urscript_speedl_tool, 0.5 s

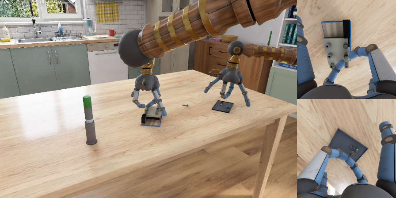R 445 465 1155, -4 100 3, 66 0 75, 0, tips 0 -7 161, 127 0 171, 0 7 161, -127 0 172. L -6 469 1039, 0 100 0, -82 0 -57, 21, tips 0 20 162, 146 0 157, 0 -20 163, -146 0 158. Base. Camera 524, 0 38 93, 100 0 0

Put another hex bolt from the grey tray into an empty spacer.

speedl(in_tool([0.102, -0.091, -0.081, 0.19, 0.54, -0.87]), a=5) # right
rq_move(255) # right
set_thumb([0.000, 0.000, 0.000]) # right
set_index([0.000, 0.000, 0.000]) # right
set_middle([0.000, 0.000, 0.000]) # right
set_ring([0.000, 0.000, 0.000]) # right
speedl(in_tool([0.000, -0.010, -0.069, 0.00, 0.00, -0.09]), a=5) # left
rq_move(227) # left
set_thumb([0.000, 0.000, 0.000]) # left
set_index([0.000, 0.000, 0.000]) # left
set_middle([0.000, 0.000, 0.000]) # left
set_ring([0.000, 0.000, 0.000]) # left
set_base([0.000, 0.000, 0.000])
